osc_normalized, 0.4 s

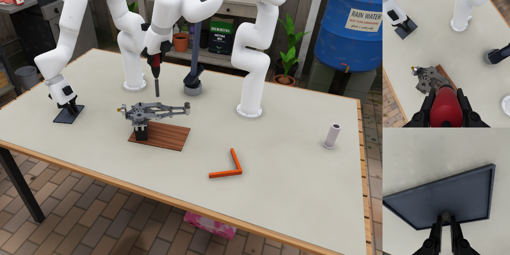R 414 -471 32, 3 34 -94, -100 7 0, 15. L 340 -28 350, -18 -33 -93, -87 49 -1, 37. Camera 1285 499 881, -72 -28 -64, -37 93 0

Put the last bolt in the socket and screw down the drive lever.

[0.000, 0.000, 0.002, 0.007, 0.003, 0.000, 0.99, 0.000, 0.000, 0.000, 0.000, 0.000, 0.000, 0.37]
